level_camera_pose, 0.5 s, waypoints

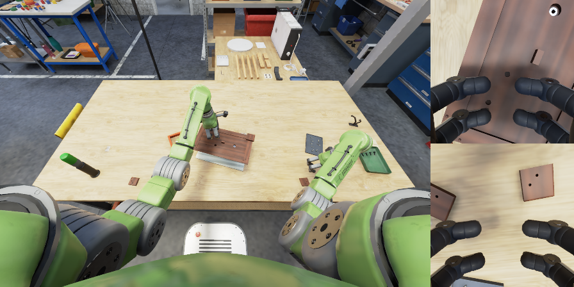R 520 718 309, -1 100 -1, -100 -1 9, 37, tips 19 -27 131, 18 27 130, -18 26 130, -18 -26 130. L -4 632 477, 22 98 2, 4 1 -100, 22, tips 18 19 131, 18 -19 131, -18 -19 131, -18 19 131. Base. Camera 777, 0 84 54, 100 0 0
R630679327499600499400499509037t500500500i500500500m500500500r500500500 L499658369522598502504501400022t500500500i500500500m500500500r500500500 B500500500

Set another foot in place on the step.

R651687317501600500402500483037i500499500m500501500
